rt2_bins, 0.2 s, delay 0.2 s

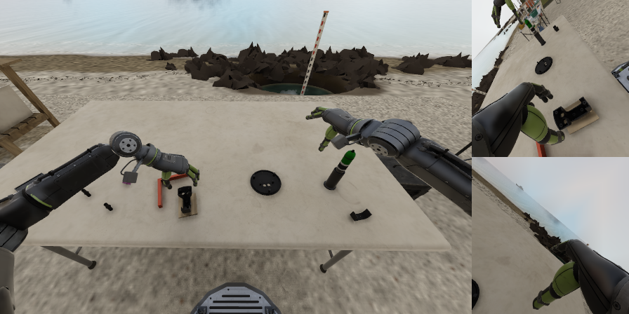R 562 -271 241, 48 13 -87, 84 22 50, 96, tips 15 -12 123, 21 106 124, 4 106 125, -13 107 122, -28 104 102. L 452 190 97, 0 0 -100, -24 97 0, 72, tips 15 -3 125, 24 -90 126, 6 -90 125, -10 -40 66, -21 -39 59. Base. Head 0 45. Camera 103 0 582, 71 0 -71, 0 -100 0

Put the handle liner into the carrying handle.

0 128 128 128 128 128 128 64 128 128 128 126 128 128 129 111 103 129 101 96 133 92 106 128 128 128 128 128 128 65 128 128 128 128 128 128 128 128 128 128 128 128 128 128 128 128 128 128 128 128
